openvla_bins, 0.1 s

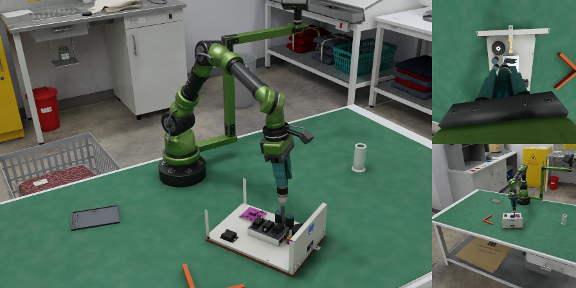R 183 92 1321, 19 90 40, -45 44 -78, 30. Camera 905, -4 -89 -46

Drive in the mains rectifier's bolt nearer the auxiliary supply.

128 128 128 128 128 128 0
